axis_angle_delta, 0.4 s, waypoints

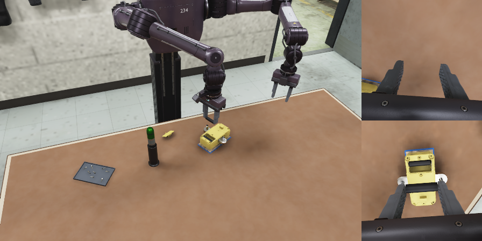R 501 37 926, -1 1 -100, -90 -44 0, 48. L 469 400 931, 9 -11 -99, 77 64 0, 54. Base. Camera 1380 -376 1736, -72 23 -65, 31 95 -1

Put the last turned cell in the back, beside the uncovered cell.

right position: 0.1 0.1 -5.9; rotation: 0.43 -0.73 0.53 0.7; gripper: 4.0
left position: 0.0 0.0 0.0
